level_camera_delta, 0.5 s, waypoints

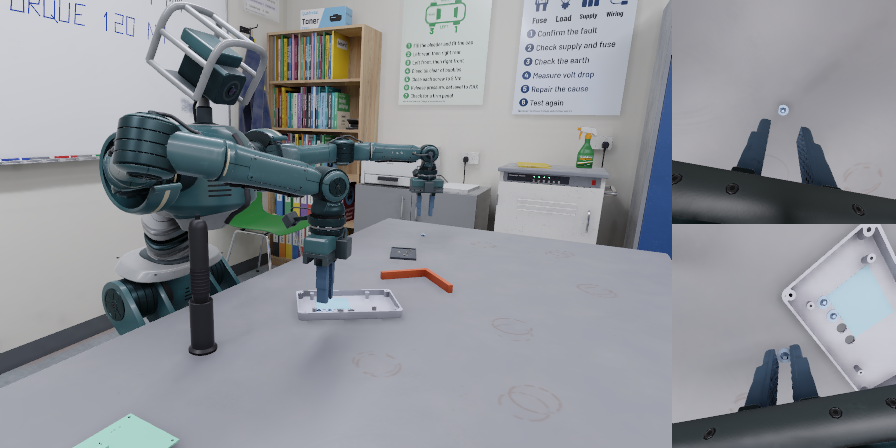R -13 310 793, -1 100 0, 34 0 94, 14. L 323 293 1558, 0 100 0, 100 0 4, 30. Base. Camera 379, 1 22 98, 100 -2 0

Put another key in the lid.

R532523570501447499486 L500500500 B500500500
